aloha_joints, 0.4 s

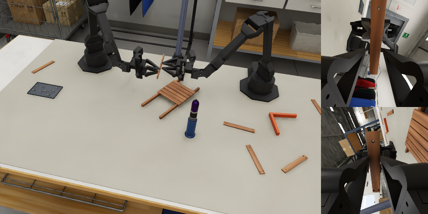R joints 46 11 135 130 66 -49, 258 -61 164, 0 100 -1, -26 0 -96, 20. L joints 61 18 122 145 57 -53, 225 -35 171, 0 -100 3, 27 3 96, 34. Camera 1261 138 887, -72 -12 -69, -21 98 4
[1.069, 0.316, 2.122, 2.529, 0.992, -0.919, 0.52, 0.804, 0.187, 2.348, 2.274, 1.144, -0.855, 0.30]

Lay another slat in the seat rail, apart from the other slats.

[1.073, 0.329, 2.107, 2.540, 0.998, -0.925, 0.23, 0.803, 0.188, 2.348, 2.275, 1.143, -0.855, 0.23]
